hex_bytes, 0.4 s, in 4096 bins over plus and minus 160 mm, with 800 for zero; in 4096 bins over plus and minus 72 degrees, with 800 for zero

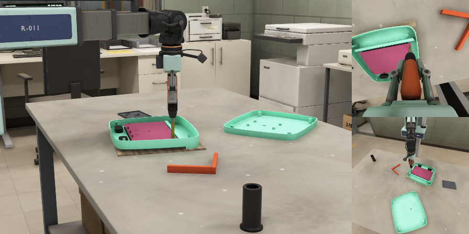R -16 305 1536, -1 100 4, 6 4 -100, 30. Base. Camera 473, 0 23 97, 100 1 0

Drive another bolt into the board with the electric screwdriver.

800800800800800800CC3800800800
